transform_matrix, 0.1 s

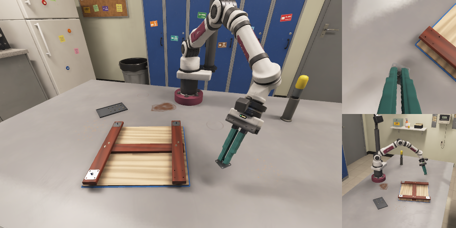R 522 206 90, 43 -29 -85, -56 -83 0, 6. Camera 867 158 434, -81 -26 -52, -29 96 -2
matrix: 0.706 -0.562 0.431 0.522 -0.481 -0.827 -0.291 0.206 0.520 -0.002 -0.854 0.090; gripper: 0.006

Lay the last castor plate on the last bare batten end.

matrix: 0.571 -0.742 0.350 0.531 -0.631 -0.670 -0.391 0.163 0.525 0.003 -0.851 0.087; gripper: 0.000
